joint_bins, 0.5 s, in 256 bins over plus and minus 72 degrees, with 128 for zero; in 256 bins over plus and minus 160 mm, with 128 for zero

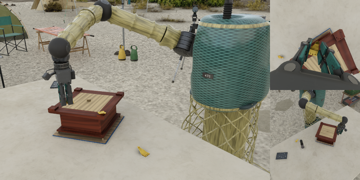R joints 124 45 47 88 -65 -75 54, 824 -360 214, 0 0 -100, -40 -92 0, 28. Torso joints 572. Base. Camera 1361 551 661, -68 -63 -37, -67 74 -1

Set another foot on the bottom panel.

122 132 128 110 128 125 101 46 127 128 128 128
